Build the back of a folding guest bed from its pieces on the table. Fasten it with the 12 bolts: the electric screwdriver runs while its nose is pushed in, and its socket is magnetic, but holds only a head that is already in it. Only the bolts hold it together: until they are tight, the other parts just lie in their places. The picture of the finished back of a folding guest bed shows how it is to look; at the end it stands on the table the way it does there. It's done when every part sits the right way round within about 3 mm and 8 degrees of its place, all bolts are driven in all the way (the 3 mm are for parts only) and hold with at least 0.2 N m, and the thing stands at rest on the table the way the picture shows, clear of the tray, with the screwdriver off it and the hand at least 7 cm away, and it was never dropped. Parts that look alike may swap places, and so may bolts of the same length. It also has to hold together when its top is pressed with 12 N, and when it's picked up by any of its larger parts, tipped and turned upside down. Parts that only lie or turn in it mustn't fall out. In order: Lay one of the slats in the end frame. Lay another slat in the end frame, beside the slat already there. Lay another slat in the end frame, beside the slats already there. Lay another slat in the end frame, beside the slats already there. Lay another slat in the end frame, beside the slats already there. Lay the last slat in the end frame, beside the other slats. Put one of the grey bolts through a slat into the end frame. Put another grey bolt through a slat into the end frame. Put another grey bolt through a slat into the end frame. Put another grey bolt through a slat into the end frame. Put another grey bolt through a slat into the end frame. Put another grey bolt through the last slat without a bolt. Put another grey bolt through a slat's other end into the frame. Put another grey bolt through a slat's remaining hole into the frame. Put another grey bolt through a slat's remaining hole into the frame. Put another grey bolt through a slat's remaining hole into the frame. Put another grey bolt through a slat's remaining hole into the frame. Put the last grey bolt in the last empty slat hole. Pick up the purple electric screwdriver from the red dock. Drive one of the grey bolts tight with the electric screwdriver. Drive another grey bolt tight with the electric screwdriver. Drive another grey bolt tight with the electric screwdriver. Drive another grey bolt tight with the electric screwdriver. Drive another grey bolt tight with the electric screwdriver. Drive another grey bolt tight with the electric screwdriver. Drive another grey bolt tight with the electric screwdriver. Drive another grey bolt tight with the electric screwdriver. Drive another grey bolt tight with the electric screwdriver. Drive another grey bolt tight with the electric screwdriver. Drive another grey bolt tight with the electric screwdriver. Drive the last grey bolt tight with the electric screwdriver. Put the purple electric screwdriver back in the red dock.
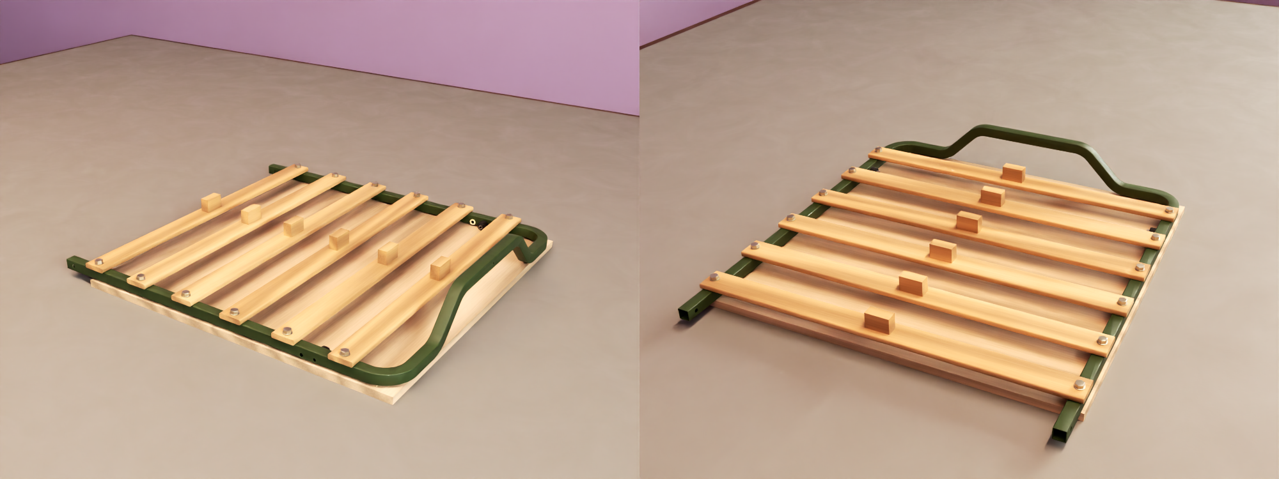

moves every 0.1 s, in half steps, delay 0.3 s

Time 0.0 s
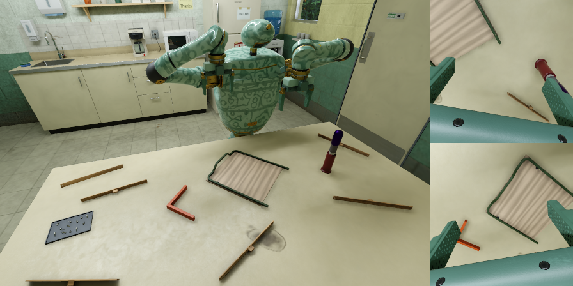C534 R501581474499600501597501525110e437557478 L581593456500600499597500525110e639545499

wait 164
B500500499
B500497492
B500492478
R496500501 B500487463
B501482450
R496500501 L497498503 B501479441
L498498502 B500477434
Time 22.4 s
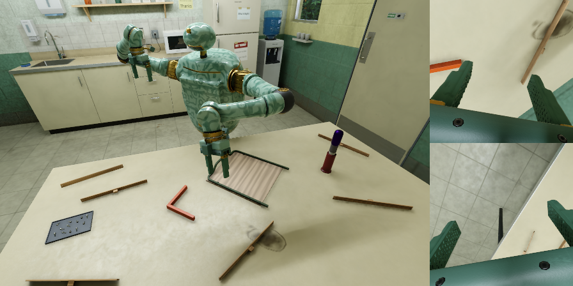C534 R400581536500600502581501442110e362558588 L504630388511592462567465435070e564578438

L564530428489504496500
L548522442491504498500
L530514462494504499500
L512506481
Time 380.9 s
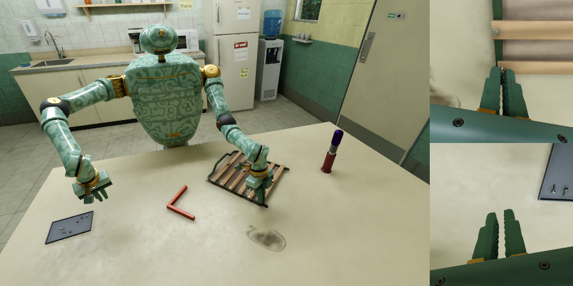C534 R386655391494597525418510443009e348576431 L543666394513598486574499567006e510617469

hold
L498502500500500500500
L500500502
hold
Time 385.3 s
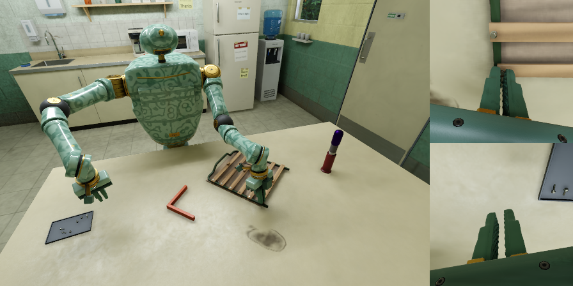C534 R386655391494597525418509443009e348576431 L543667394513598486574500567005e506616467

hold
hold
hold
hold
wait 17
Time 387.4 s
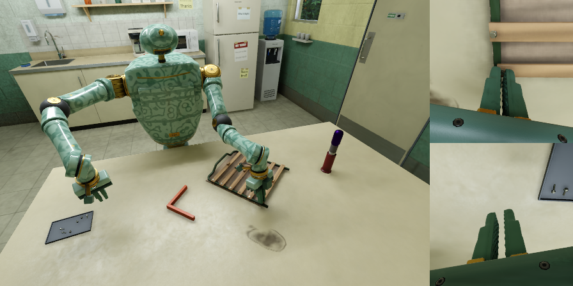C534 R386655391494597525418510443009e348576431 L543667394513598486574500567005e505616467

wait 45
L500500500
L500498498
L500494498
L500492498
L498492498
L498492498
L500492500
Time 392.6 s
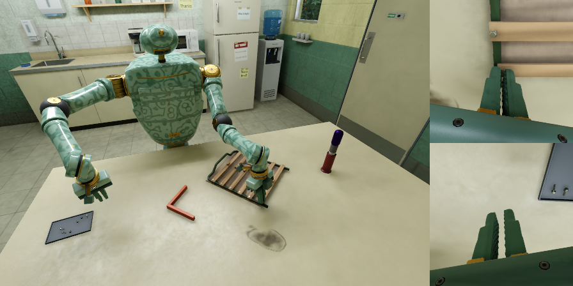C534 R386655391494597525418510443009e348576431 L543667394513598486574499567005e506615467

hold
L500498500
hold
hold
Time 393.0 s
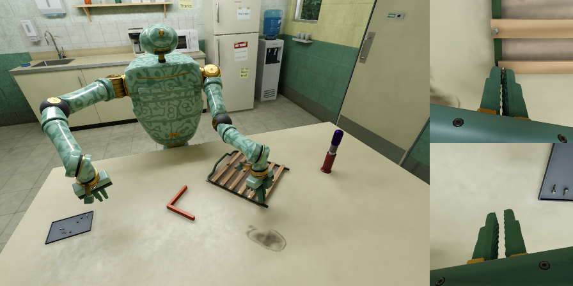C534 R386655391494597525418510443009e348576431 L543665394513598486574500567005e505615467

hold
hold
hold
hold
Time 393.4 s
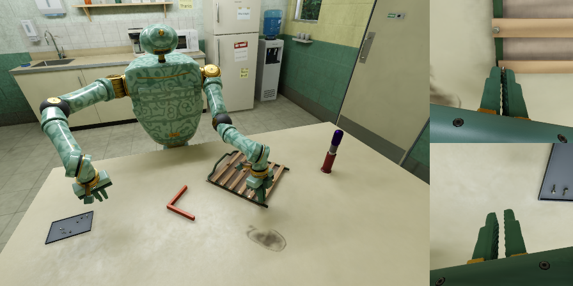C534 R386655391494597525418510443009e348576431 L543665393513598486574500567005e505615466

hold
hold
hold
hold
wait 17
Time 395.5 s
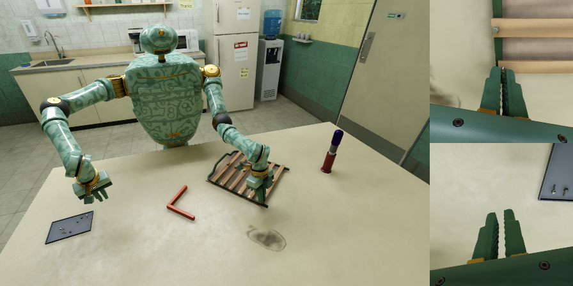C534 R386655391494597525418510443009e348576431 L543665393513598486574500567005e506615467

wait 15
L498498500
L496498499
L494500499
L494500499
hold
L498498500
hold
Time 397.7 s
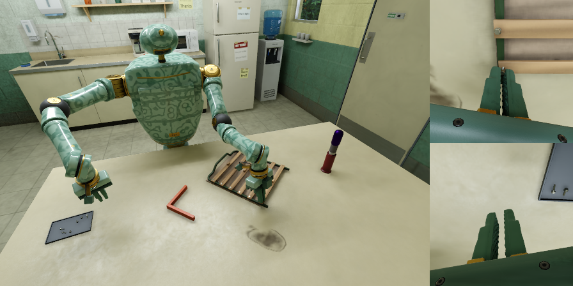C534 R386655391494597525418510443009e348576431 L542665393513598486574500567005e505615466

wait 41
L500500500
L498500500
L498500500
hold
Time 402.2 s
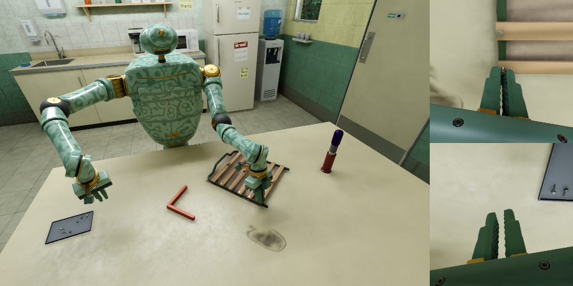C534 R386655391494597525418510443009e348576431 L542665393513598486574500567005e505615466

L500500502
L500500502
L500502502
L500502502
hold
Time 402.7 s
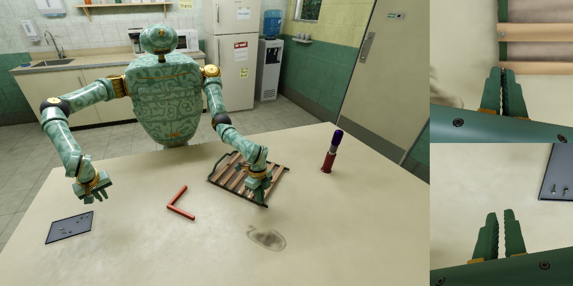C534 R386655391494597525418510443009e348576431 L541666393513598486574500567005e505615466

L500498500
hold
hold
hold
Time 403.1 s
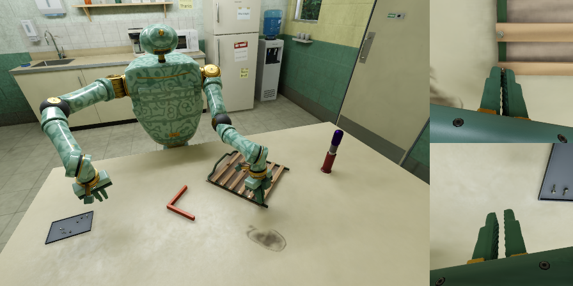C534 R386655391494597525418510443009e348576431 L542666393513598486574500567005e505615466

hold
hold
hold
hold
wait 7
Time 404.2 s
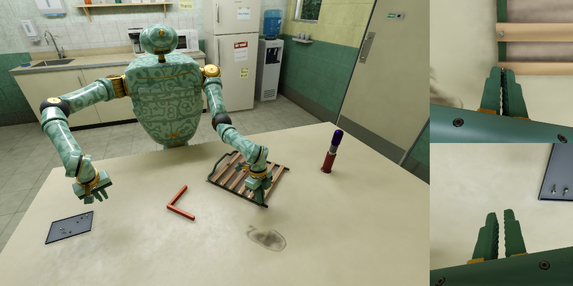C534 R386655391494597525418510443009e348576431 L542666393513598486574500567005e505615466

hold
hold
hold
hold
hold
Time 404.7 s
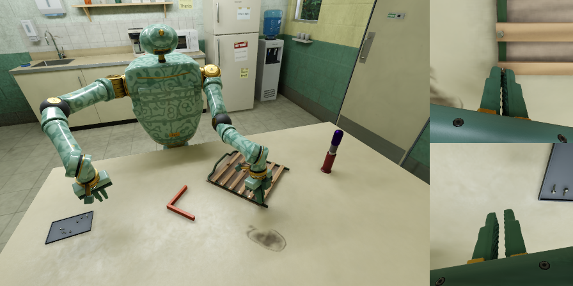C534 R386655391494597525418510443009e348576431 L542666393513598486574500567005e505615466

hold
hold
hold
hold
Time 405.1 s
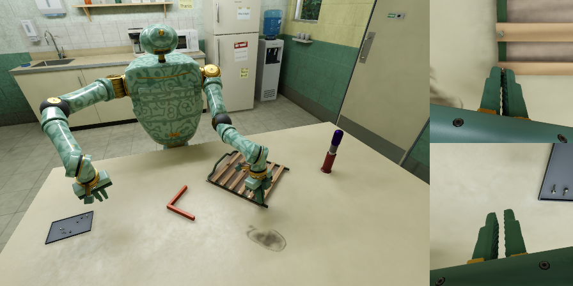C534 R386655391494597525418510443009e348576431 L542666393513598486574500567005e505615466

hold
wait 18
L498498502
hold
L500498502500500500515
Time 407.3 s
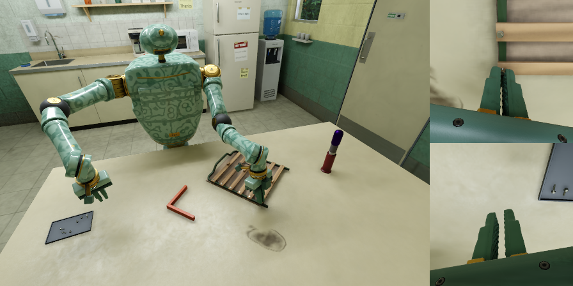C534 R386655391494597525418510443009e348576431 L542666393513598486574500567005e505615466

L500500502500500500510
hold
hold
L500498500
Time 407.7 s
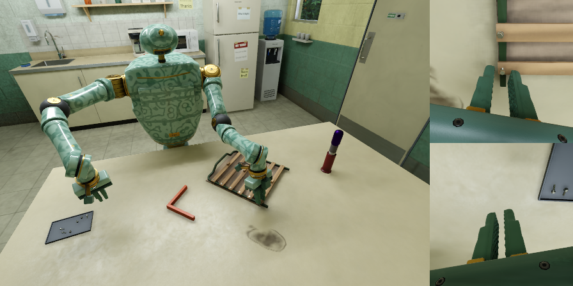C534 R386655391494597525418510443009e348576431 L541666393513598486574500567020e505615467

hold
R496498499 L500496502
R481500496 L500494502
R461504490 L500488500
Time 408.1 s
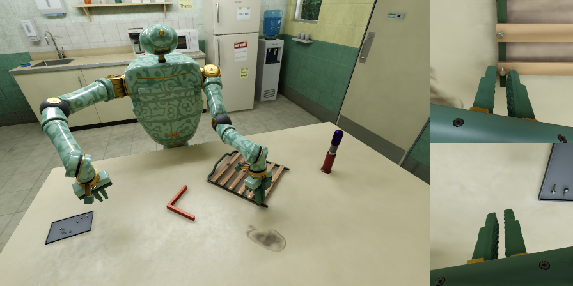C534 R386655391494597525418510443009e348576431 L541666393513598486574500567015e505615466

R436508480 L498474498
R418510472 L496456501
R416512472 L498436500
R425516476 L500428500
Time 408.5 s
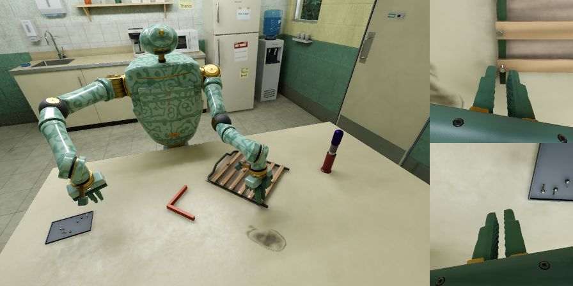C534 R378656388494597525418510443009e345577432 L541663393513598486574500567015e504615466

R449526485 L500436502
R474534494 L500452500
R490532500 L500476500
R497524503 L500492500
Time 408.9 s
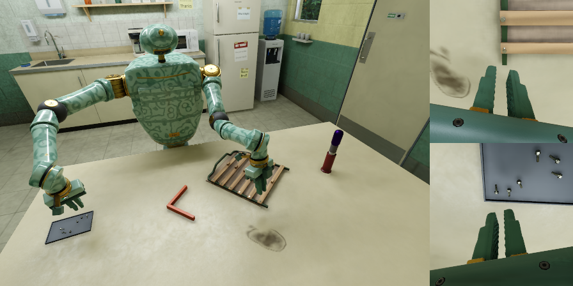C534 R362660383494597525418510443009e343581433 L541649393513598486574500567015e502610463

R500512500 L500498502
hold
hold
hold
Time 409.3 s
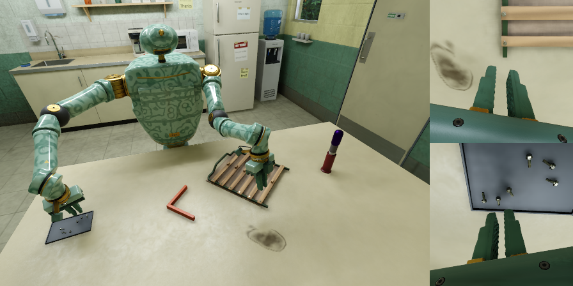C534 R361666383494597525418510443009e344584432 L541646393513598486574500567015e501608463

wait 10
R498500502
R499508504
R501516506
R501520506
R501520506
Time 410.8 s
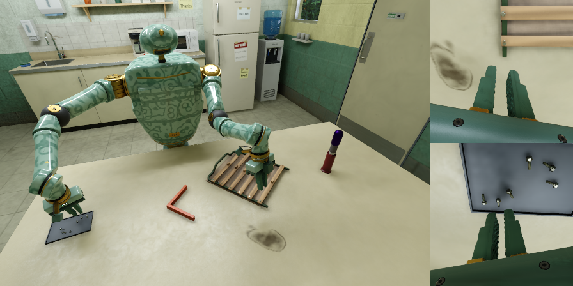C534 R361666383494597525418510443009e343584433 L541646393513598486574500567015e501608463

R501516504
R498510502
R498504500
R500502500
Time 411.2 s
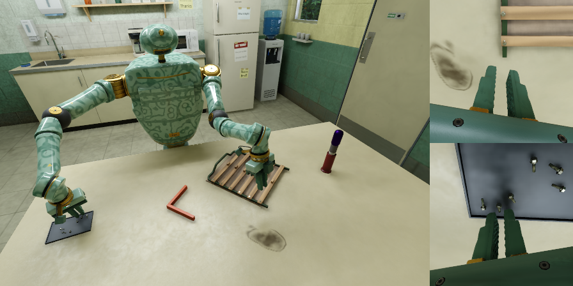C534 R361671384494597525418510443009e344587433 L541646393513598486574500567015e501608463

hold
hold
hold
R500500500500498500497
